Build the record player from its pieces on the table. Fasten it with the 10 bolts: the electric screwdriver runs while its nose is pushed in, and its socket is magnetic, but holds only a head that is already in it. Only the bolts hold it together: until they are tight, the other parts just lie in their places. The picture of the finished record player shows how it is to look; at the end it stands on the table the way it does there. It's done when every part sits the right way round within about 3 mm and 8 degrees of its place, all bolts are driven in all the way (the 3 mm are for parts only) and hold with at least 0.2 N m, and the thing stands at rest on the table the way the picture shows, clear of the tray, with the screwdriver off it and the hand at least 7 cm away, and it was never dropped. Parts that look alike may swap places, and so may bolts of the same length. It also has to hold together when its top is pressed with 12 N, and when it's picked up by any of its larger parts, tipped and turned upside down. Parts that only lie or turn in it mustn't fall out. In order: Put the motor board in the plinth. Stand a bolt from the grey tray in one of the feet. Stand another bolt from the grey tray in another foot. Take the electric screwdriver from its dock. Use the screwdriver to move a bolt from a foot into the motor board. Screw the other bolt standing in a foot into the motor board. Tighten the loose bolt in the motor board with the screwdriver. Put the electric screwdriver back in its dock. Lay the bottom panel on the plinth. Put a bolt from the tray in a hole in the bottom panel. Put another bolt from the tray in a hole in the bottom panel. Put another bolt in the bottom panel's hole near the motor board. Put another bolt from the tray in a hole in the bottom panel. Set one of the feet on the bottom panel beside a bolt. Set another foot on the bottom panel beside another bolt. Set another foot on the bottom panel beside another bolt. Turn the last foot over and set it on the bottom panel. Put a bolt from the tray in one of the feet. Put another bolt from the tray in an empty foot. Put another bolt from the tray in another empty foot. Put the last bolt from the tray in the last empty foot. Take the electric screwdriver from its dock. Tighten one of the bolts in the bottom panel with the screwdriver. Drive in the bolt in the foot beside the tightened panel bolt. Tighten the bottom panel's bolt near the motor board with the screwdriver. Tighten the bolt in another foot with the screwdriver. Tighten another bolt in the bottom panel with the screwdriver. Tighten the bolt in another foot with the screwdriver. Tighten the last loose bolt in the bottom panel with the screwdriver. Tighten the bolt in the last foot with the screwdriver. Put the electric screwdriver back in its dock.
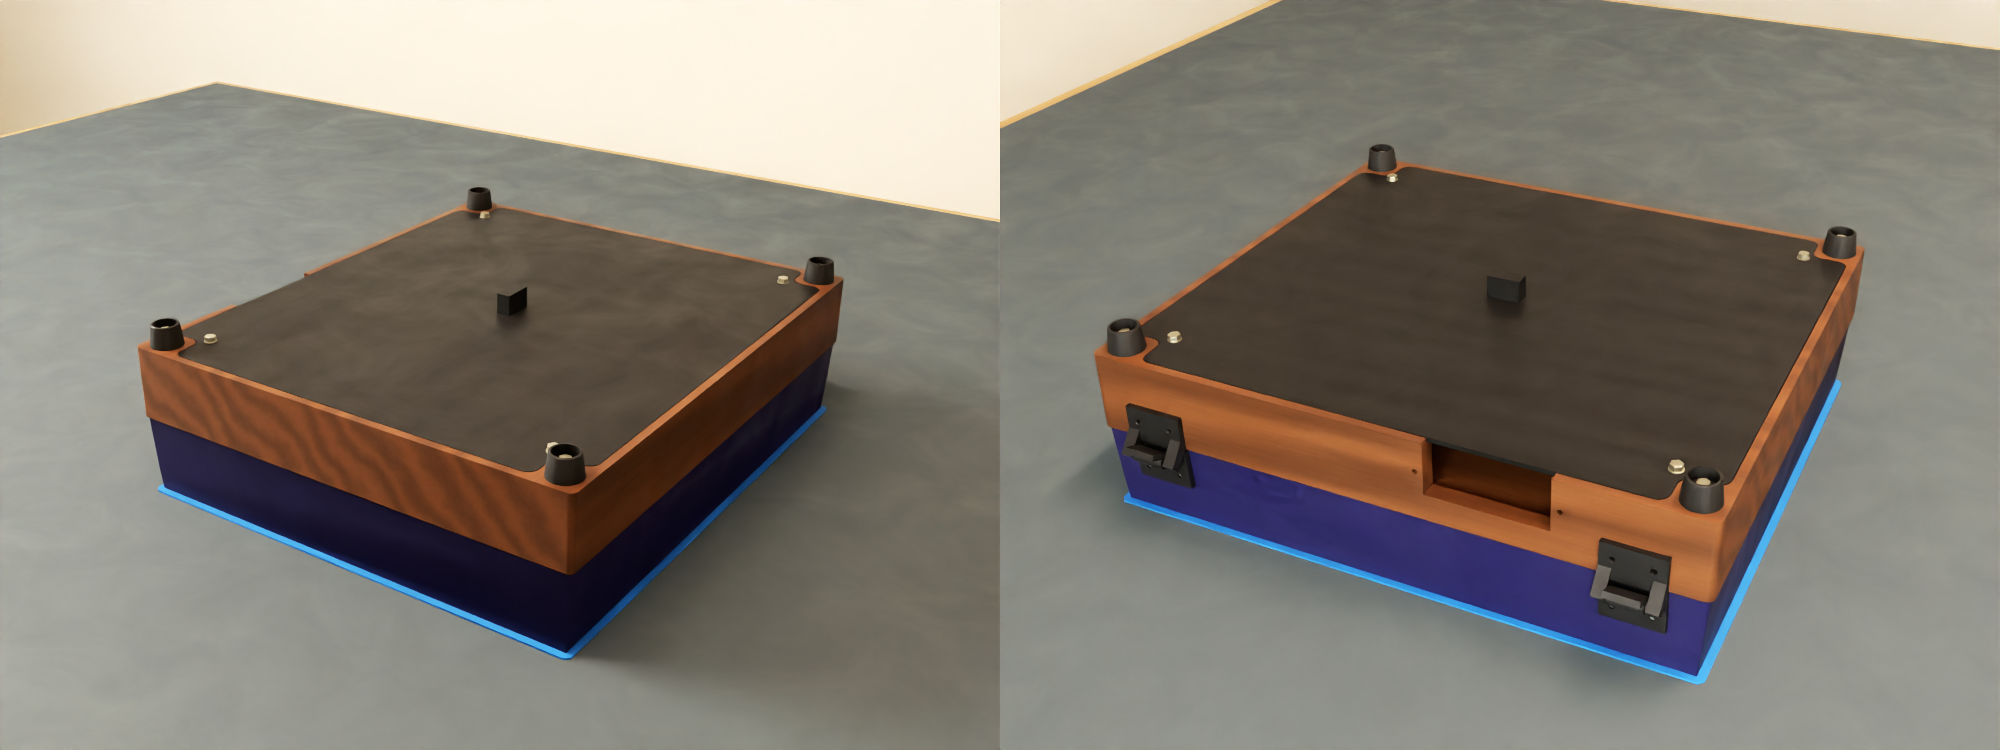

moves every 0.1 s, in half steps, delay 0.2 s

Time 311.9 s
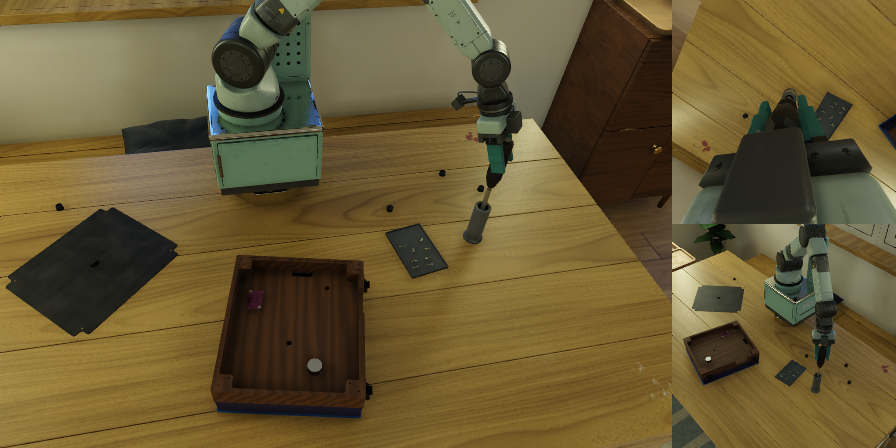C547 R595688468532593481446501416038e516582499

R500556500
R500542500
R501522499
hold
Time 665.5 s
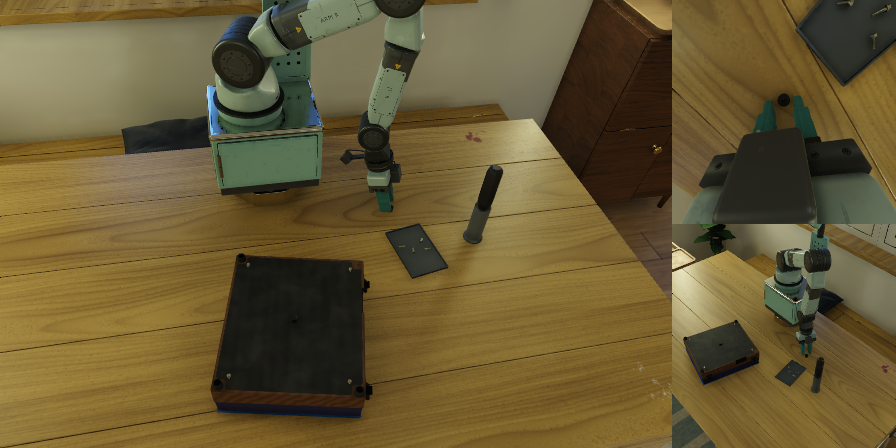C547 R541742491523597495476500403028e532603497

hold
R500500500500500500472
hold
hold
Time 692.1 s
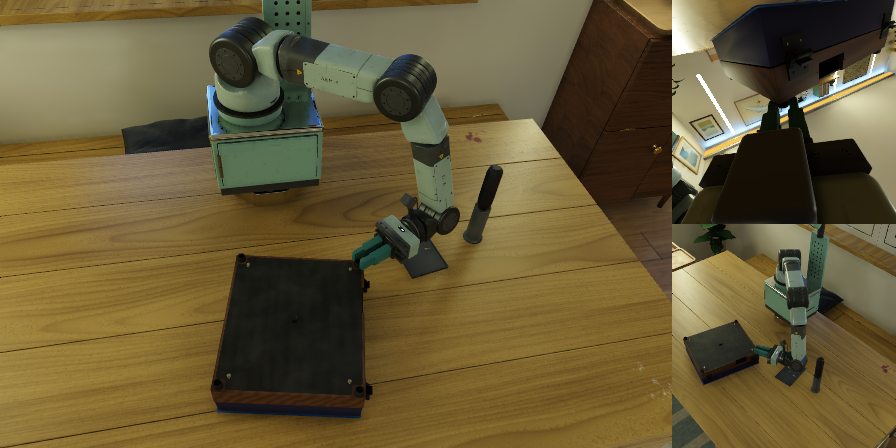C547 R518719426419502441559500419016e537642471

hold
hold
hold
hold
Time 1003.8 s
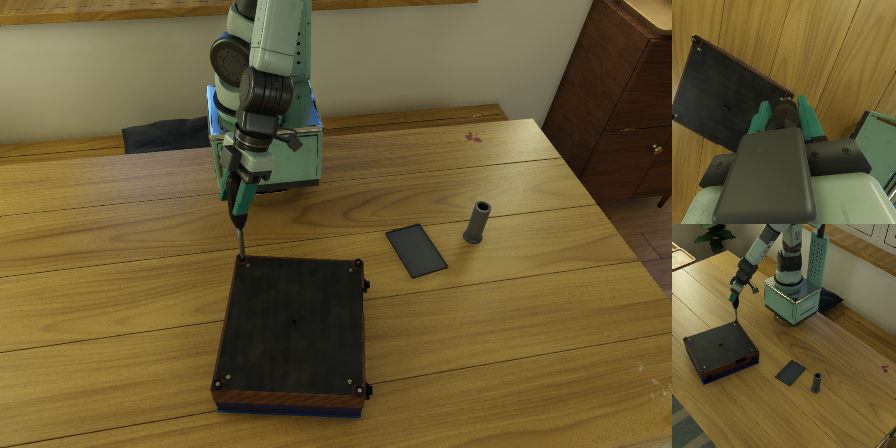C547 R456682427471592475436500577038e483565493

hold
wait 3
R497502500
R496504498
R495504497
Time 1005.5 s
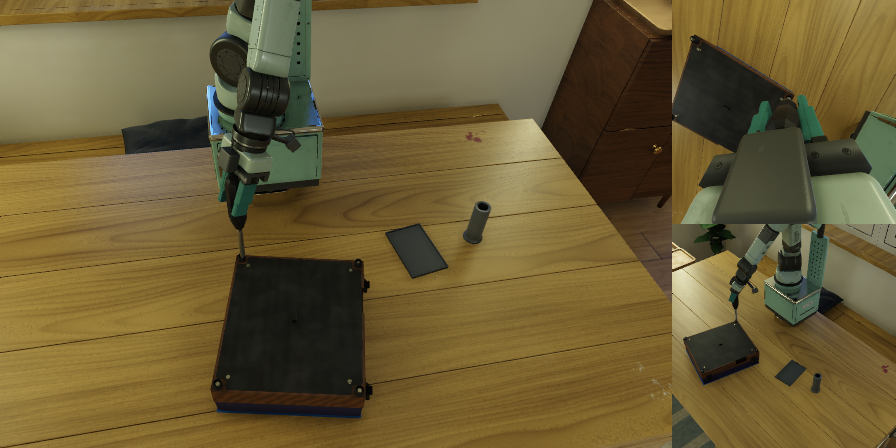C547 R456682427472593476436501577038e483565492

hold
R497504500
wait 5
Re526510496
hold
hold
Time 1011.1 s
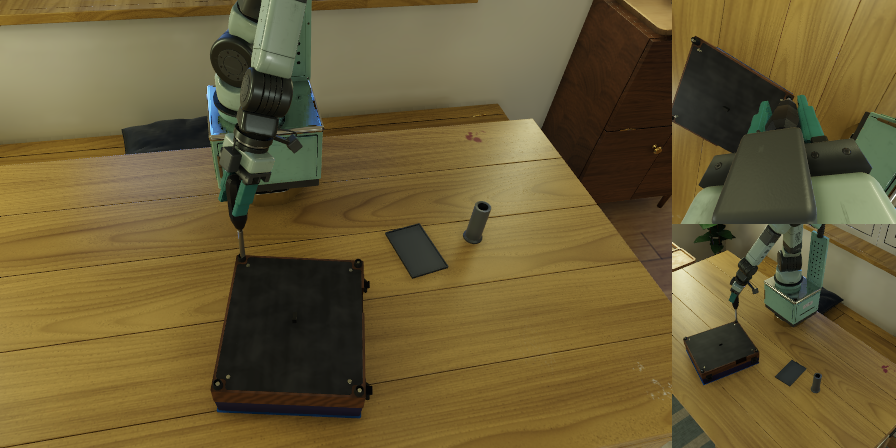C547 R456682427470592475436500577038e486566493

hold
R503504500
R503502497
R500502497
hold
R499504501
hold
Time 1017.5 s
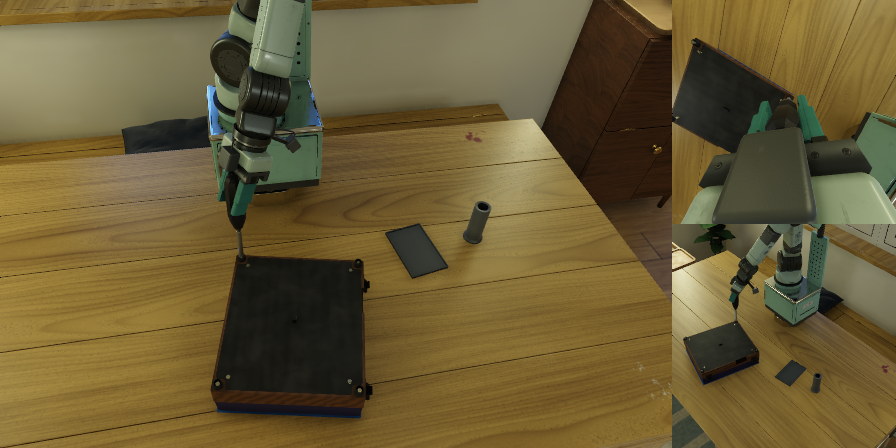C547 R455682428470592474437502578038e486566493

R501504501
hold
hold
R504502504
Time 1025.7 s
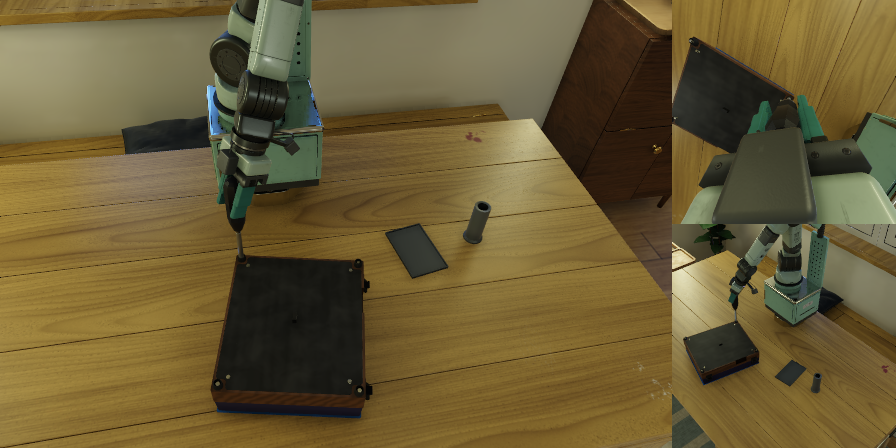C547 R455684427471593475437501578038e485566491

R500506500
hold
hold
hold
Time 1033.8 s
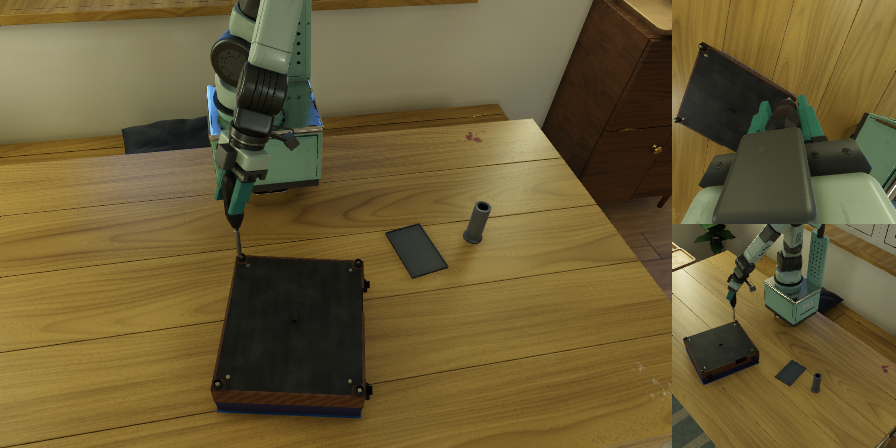C547 R455678423470592476437500578038e487566493

R502500394
R503500395499498499500
R505498397
R505496394
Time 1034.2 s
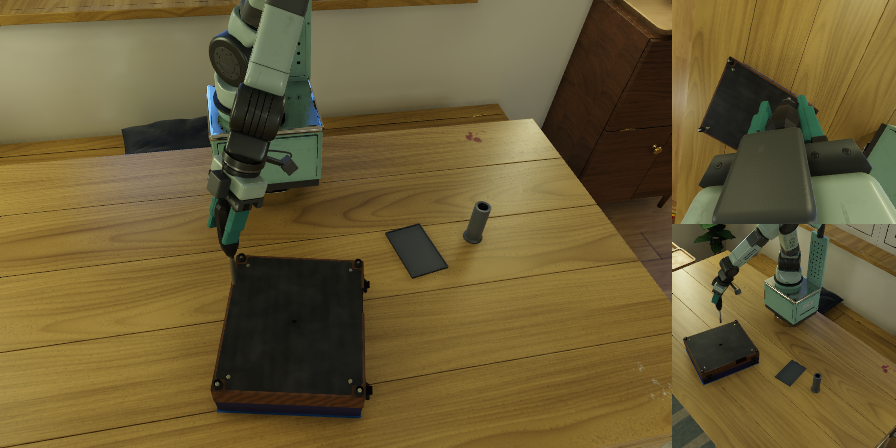C547 R455676402471593476437500577038e489572478

R506494393500498500500
R505494394
R503494398499498499500
R502498412
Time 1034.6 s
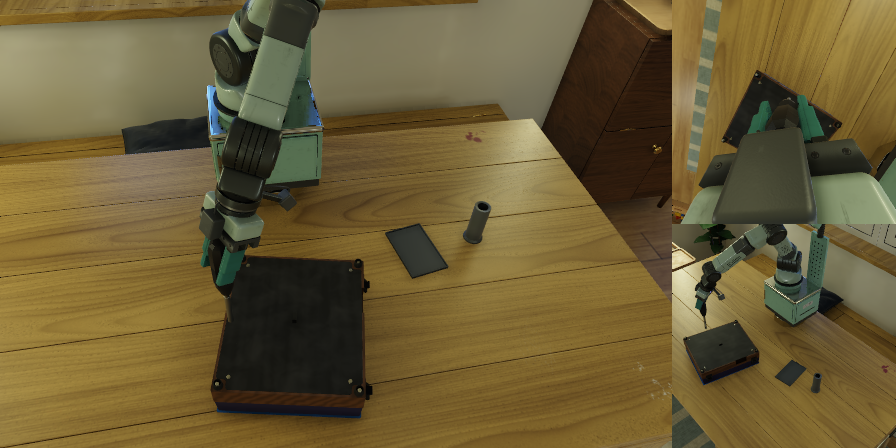C547 R456676380471593476436500577038e490581463

R501502429
R503510452
R500516476
R502514493
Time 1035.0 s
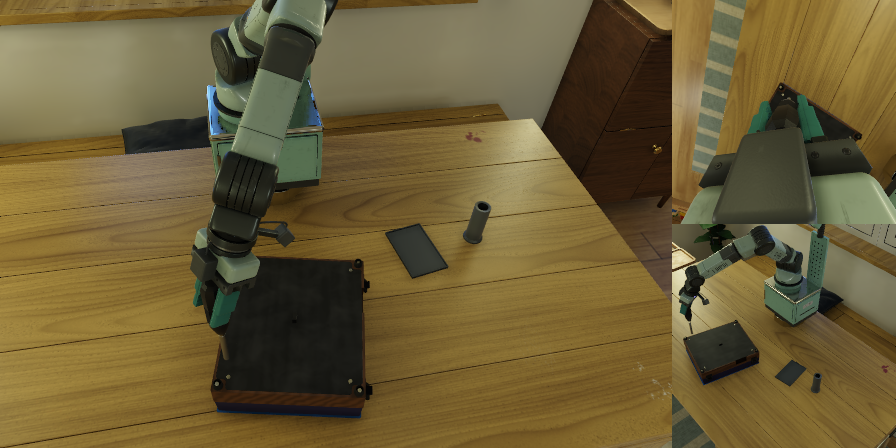C547 R456676362472593476435501576038e488591450

R500506500
hold
hold
hold
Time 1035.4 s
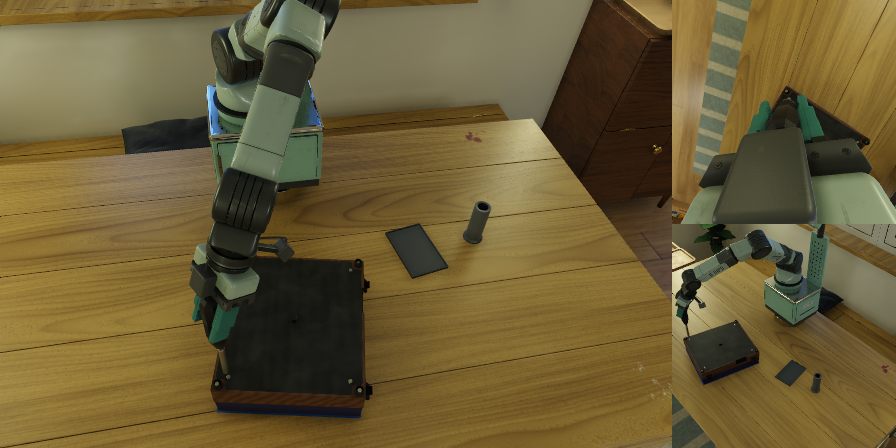C547 R456679359472593475435501576038e488594447

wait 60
R501500499
R501504499
R501508499
R501510499
R504508499
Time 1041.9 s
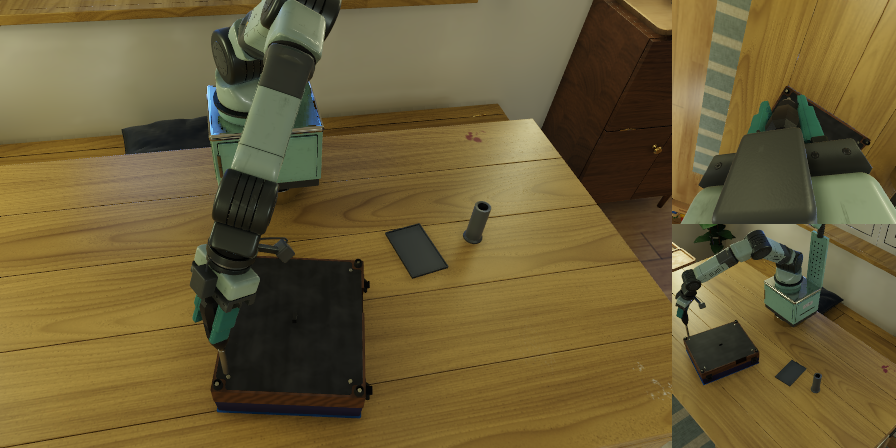C547 R457679359472593475435501576038e488594447

R504508499
hold
hold
hold
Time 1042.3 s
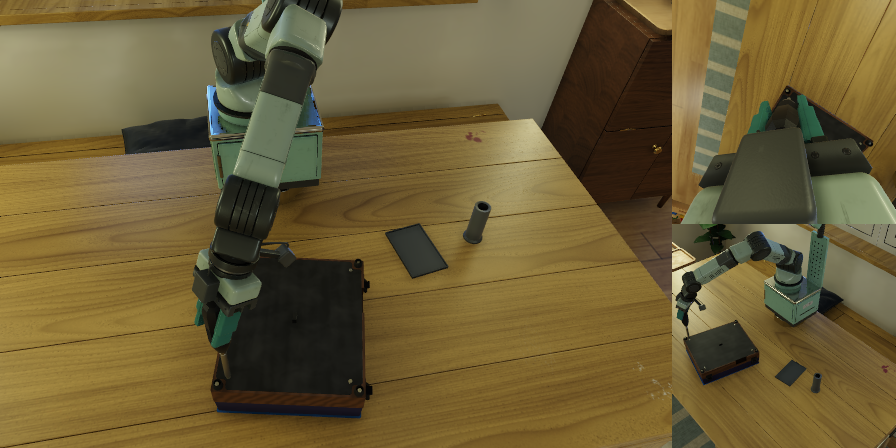C547 R457682358472593475435501576038e488595446

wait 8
R500500500500502500500
R499502499503502500500
R499502499503502500500
hold
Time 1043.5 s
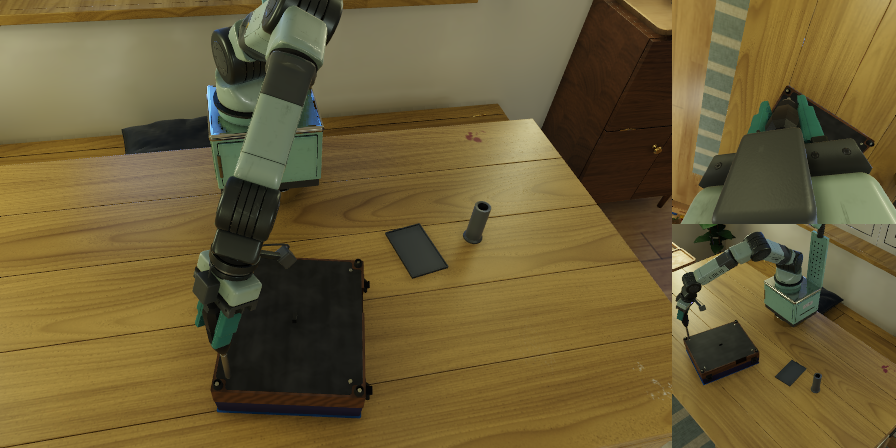C547 R457682358472593476436501577038e488595446

hold
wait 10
R500500500
R500502500
R500502500500502500500
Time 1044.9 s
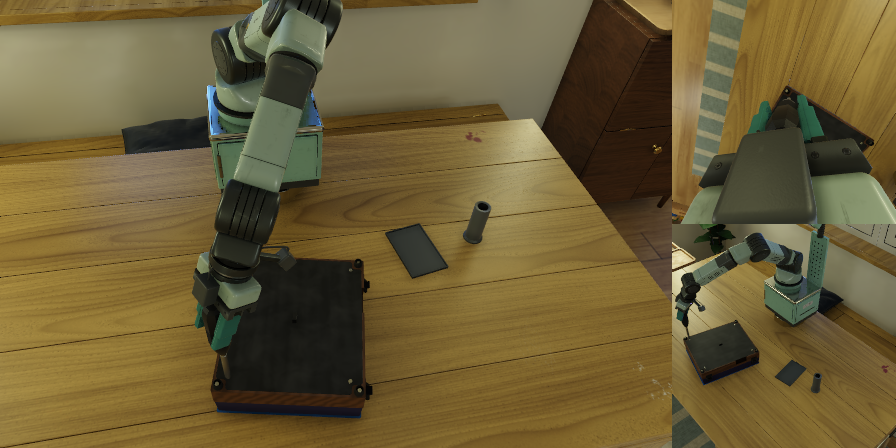C547 R457683358472593477436500577038e488596446

R500500500
R500500500
R500502500
hold
R500500500
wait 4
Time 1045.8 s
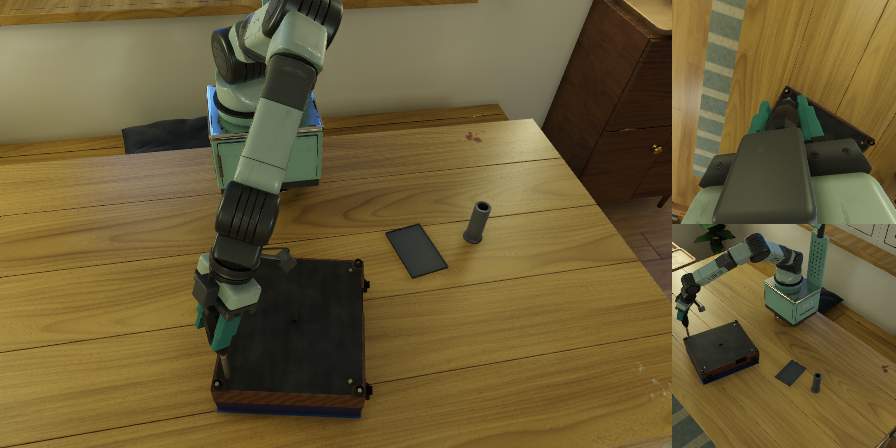C547 R457683358472593477437500577038e488597445

hold
Re492496499
hold
hold
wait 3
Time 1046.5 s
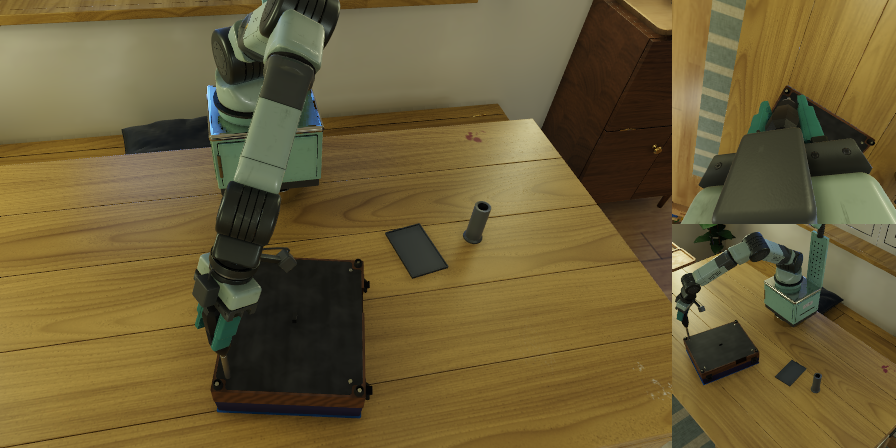C547 R457683358472593477437500577038e487596445

hold
R500502500
R501504501
R500506503
R500508503
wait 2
R501508501
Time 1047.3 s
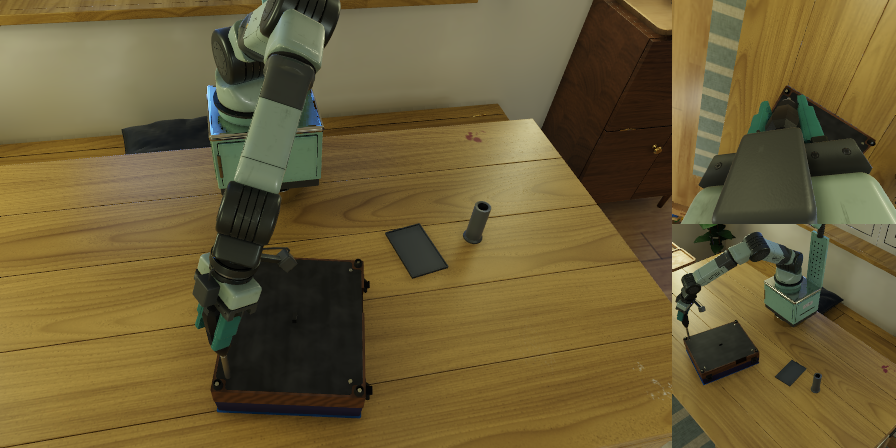C547 R457683358472593477437500577038e487596445

hold
R500506500
R500506500
R500508500
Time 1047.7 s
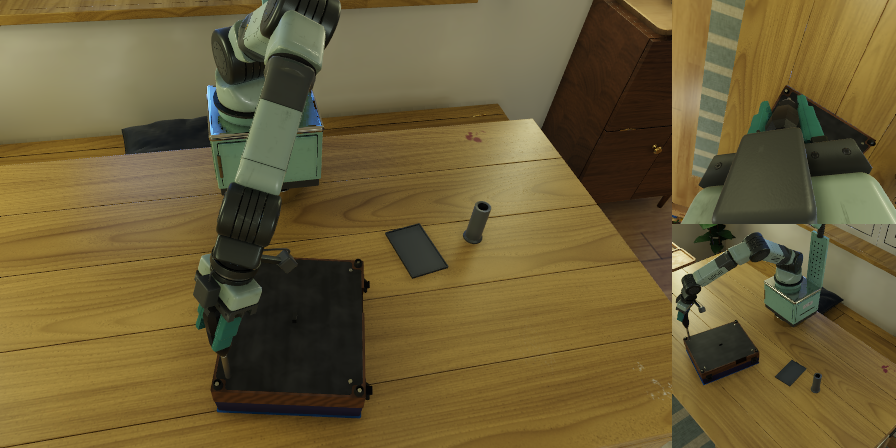C547 R457684358471593477437500577038e488596445

hold
hold
R500508500
hold
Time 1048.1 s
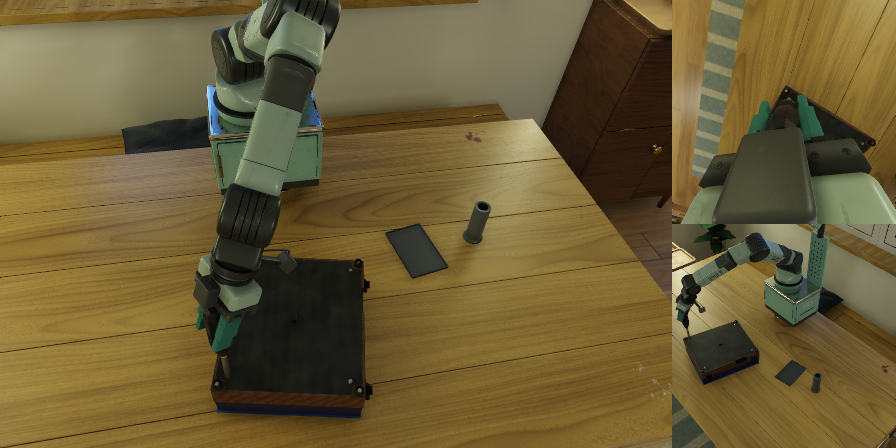C547 R457684358472593477437500577038e487596445

hold
hold
hold
hold
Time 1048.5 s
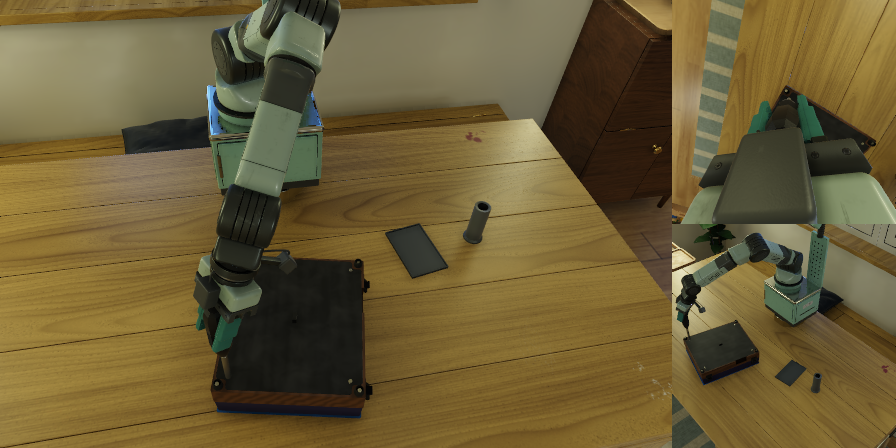C547 R457685358472593477437500577038e487597445

hold
hold
Re487494498
hold
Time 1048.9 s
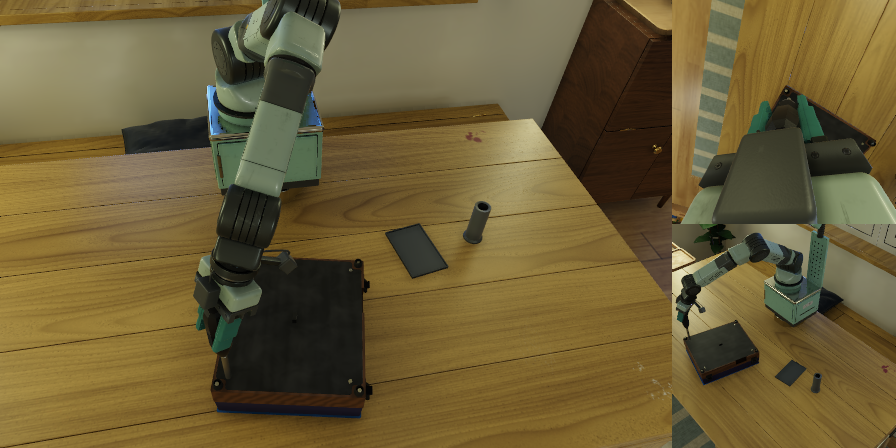C547 R457685358472593477437500577038e487597445

R499506501
R501508501
hold
hold
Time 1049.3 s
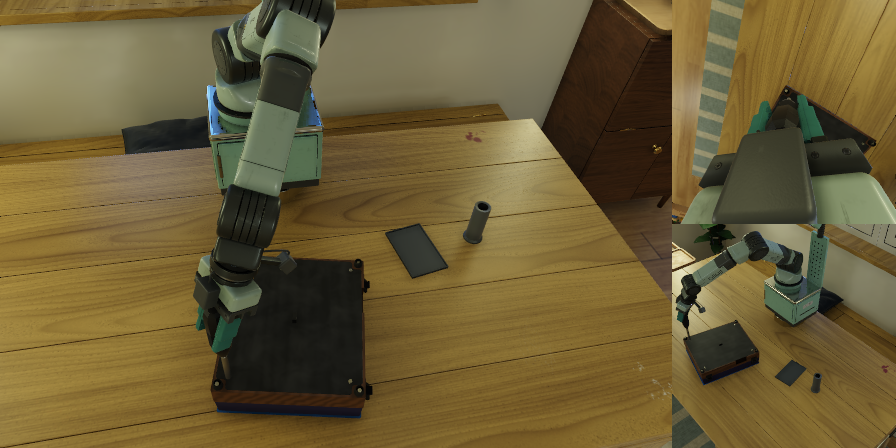C547 R457685358472593477437500577038e486596445

R500508500
hold
hold
hold
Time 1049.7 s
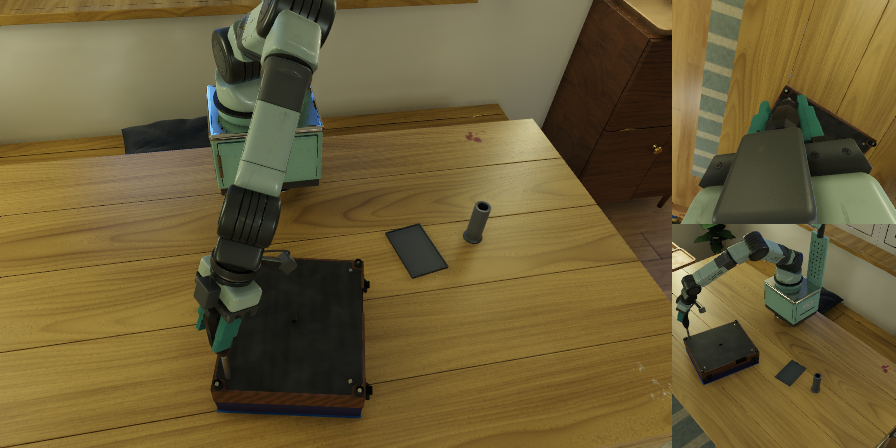C547 R457685358472593477437500577038e486596445

R500508500
hold
hold
R501508501
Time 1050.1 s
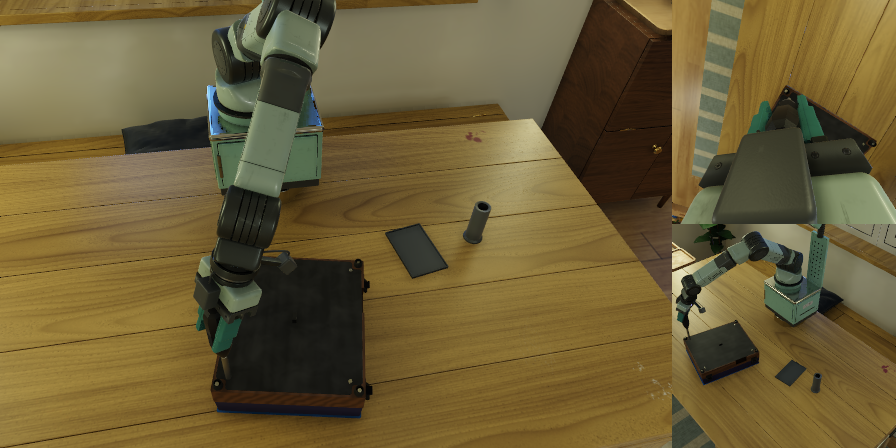C547 R457685358472593477437500577038e486596445

hold
hold
R500508500
hold
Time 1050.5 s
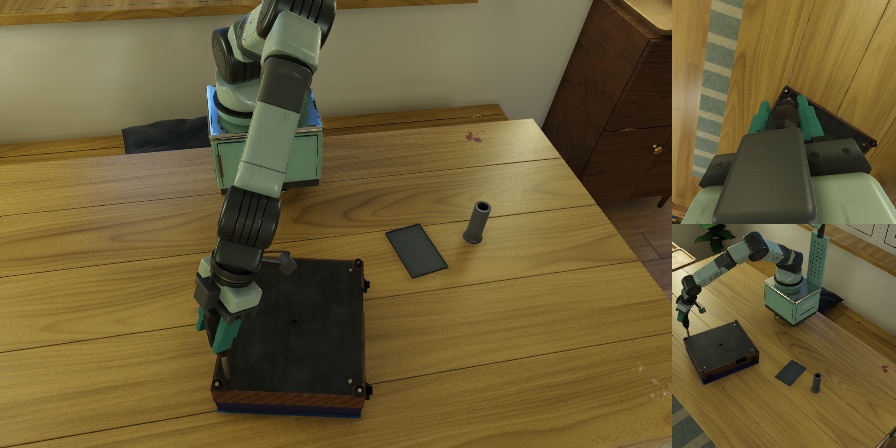C547 R457685358472593477437500577038e486596445

hold
hold
R500508500
hold
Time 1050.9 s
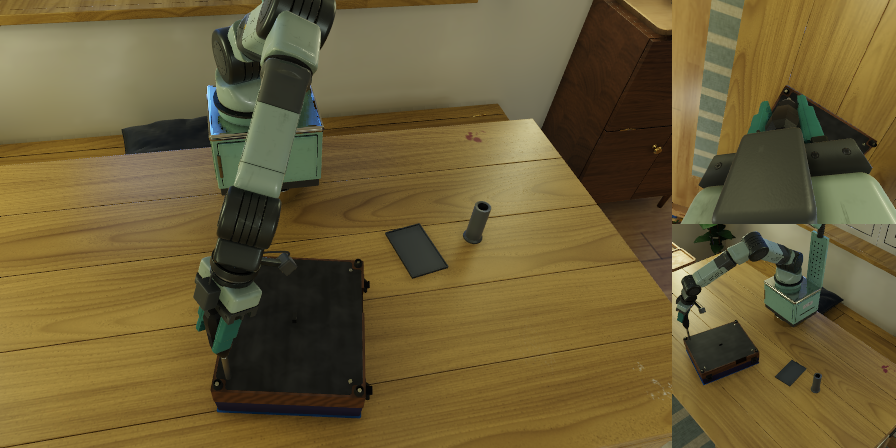C547 R457685358472593477437500577038e486596445

hold
R501508501
hold
R500508500
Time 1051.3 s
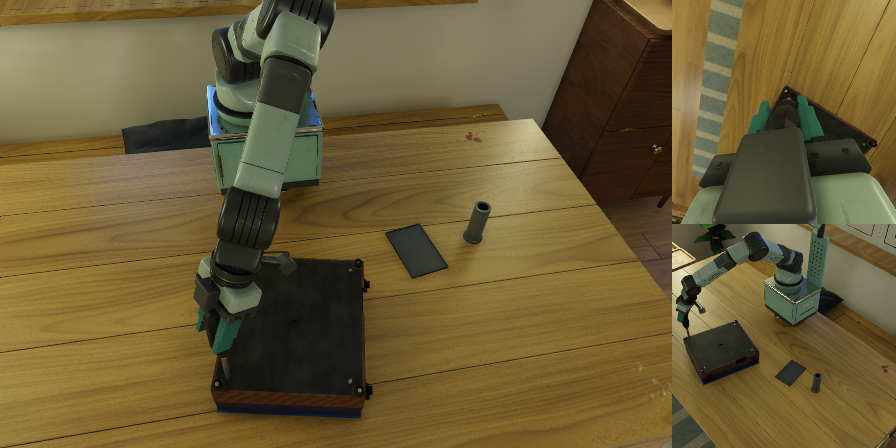C547 R457686358472593477437500577038e486596445

R500508500500502500500
hold
hold
hold
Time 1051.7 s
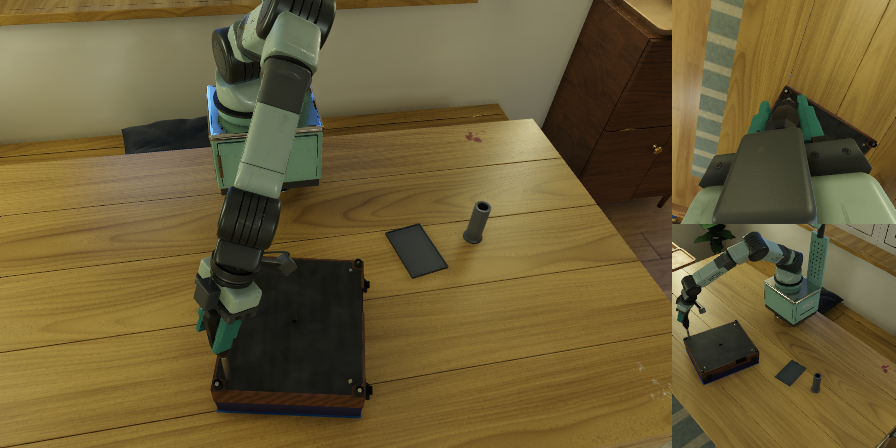C547 R457686358472593477437500577038e486596445

hold
R500510500
hold
hold
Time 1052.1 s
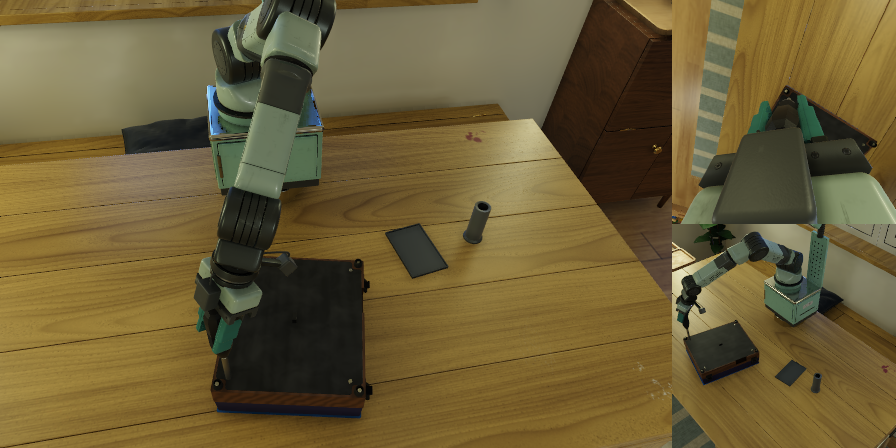C547 R457686358472593477437500577038e486596445

hold
hold
Re485496498
hold
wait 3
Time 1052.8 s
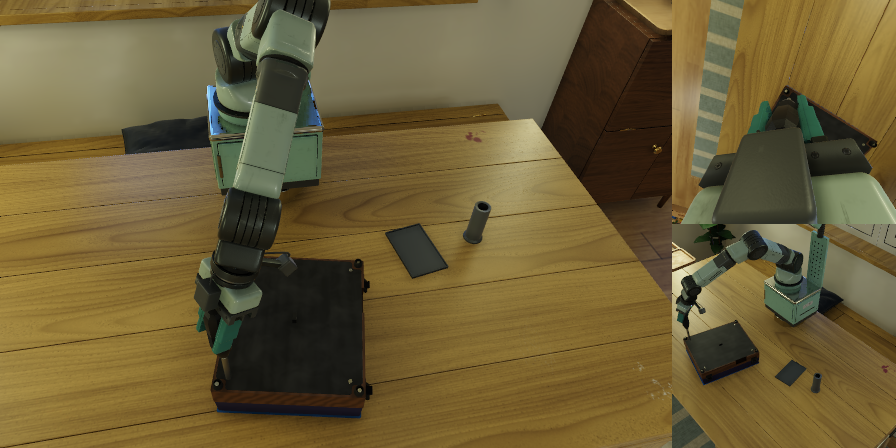C547 R457686358472593477437500577038e484595444

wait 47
R501496501
R500474500
R495458488504500499500
R482446468512500495500
R472456453516502494500
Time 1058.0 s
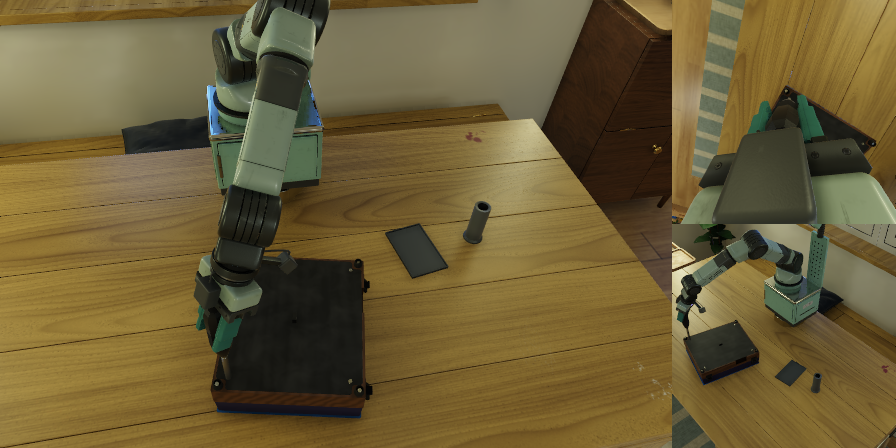C547 R457684358471593477437500577038e484594445

R469474453516502494500
R477496465513500497500
R487510479
R495514491503500500500
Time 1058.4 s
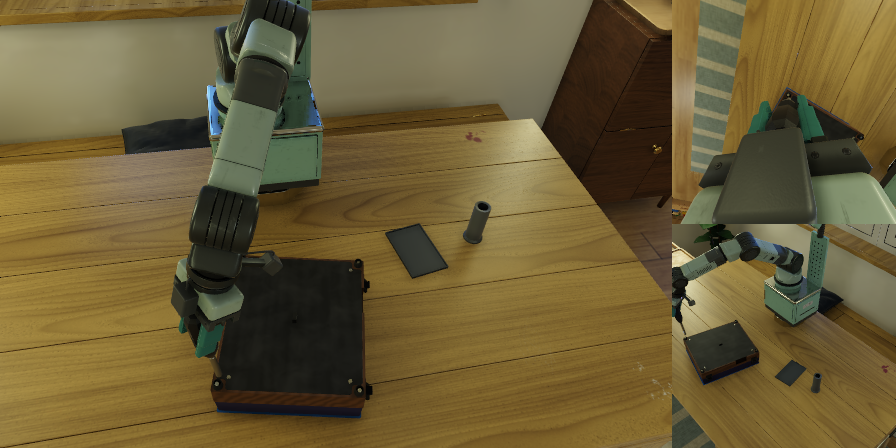C547 R452676351475596487437494578038e476601438

hold
hold
hold
hold
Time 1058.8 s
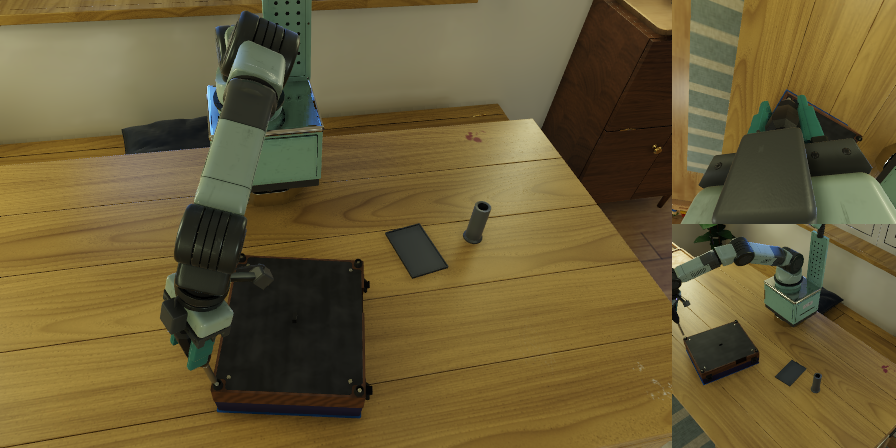C547 R451678348475596490437492577038e473606434

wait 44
R501500501
R501504501
R503508503
R503508503
R504508504
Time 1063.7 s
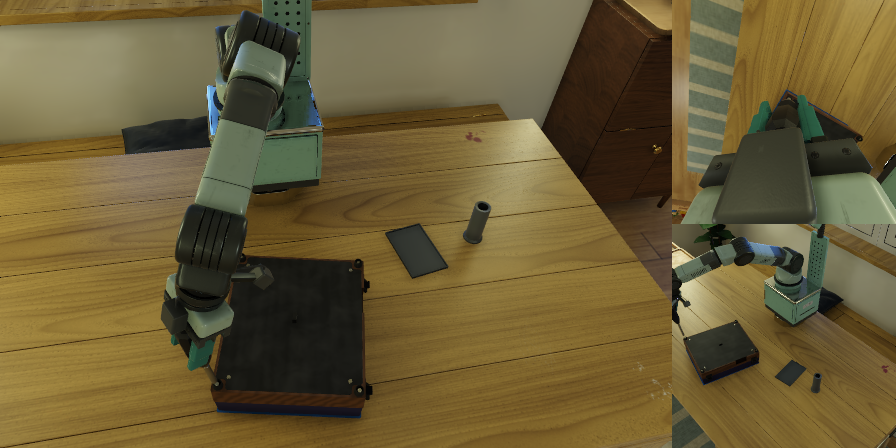C547 R451679348475596490437492577038e473606434

R503508503
R503508500
hold
hold
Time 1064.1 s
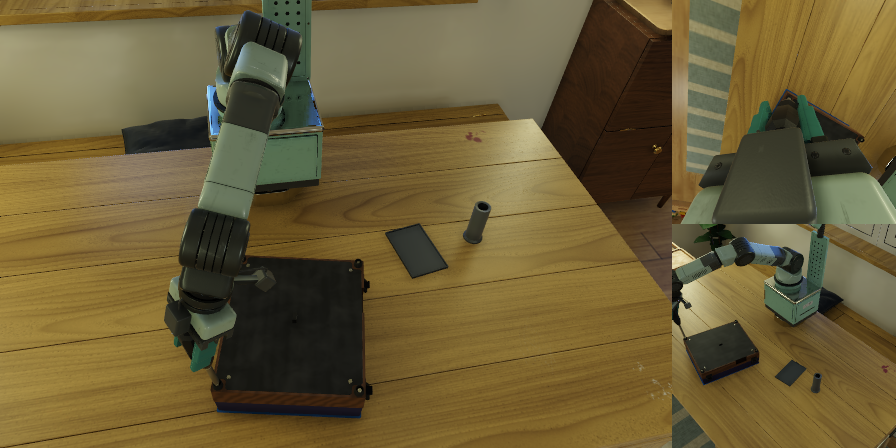C547 R451681349475596490437492577038e474606434

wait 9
R499500501500502500500
hold
R499500501500502500500
hold
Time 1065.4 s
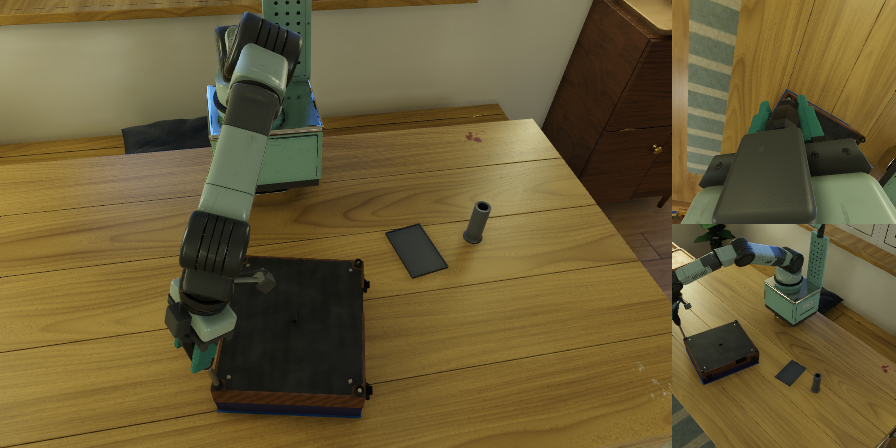C547 R451682349475596490438492578038e474606434

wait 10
R500498500501502499500
R499498499
hold
hold
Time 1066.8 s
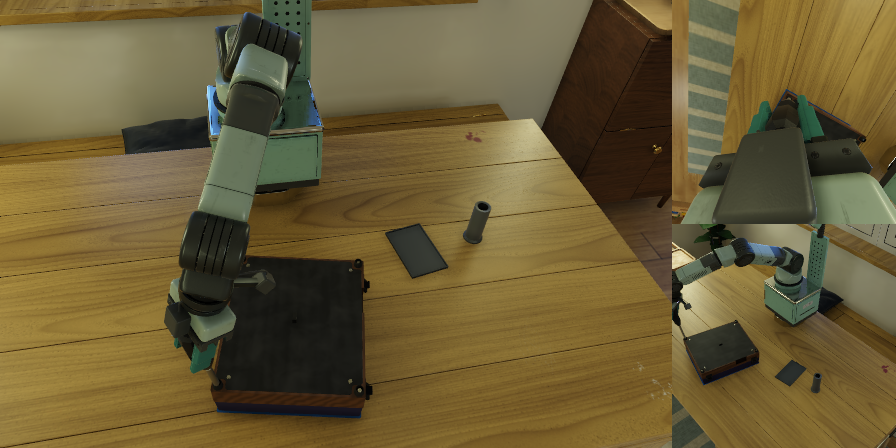C547 R451682349475596490438492578038e474607434

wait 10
R500500500
hold
R501500501
R501500501
